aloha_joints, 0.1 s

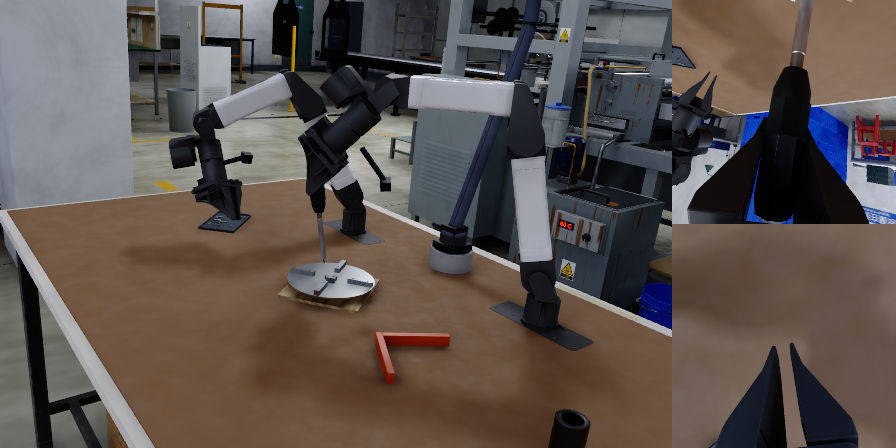R joints -21 28 88 74 62 47, 401 -317 86, 3 49 -87, 94 28 19, 12. L joints 50 14 77 45 91 1, 363 -55 213, 46 -52 -72, 75 67 -1, 29. Camera 1032 922 531, -57 -76 -31, -81 58 6
[0.866, 0.238, 1.344, 0.787, 1.582, 0.021, 0.38, -0.371, 0.481, 1.535, 1.296, 1.084, 0.825, 0.15]

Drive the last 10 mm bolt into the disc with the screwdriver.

[0.863, 0.238, 1.357, 0.772, 1.583, 0.019, 0.25, -0.428, 0.483, 1.506, 1.274, 1.211, 0.798, 0.12]
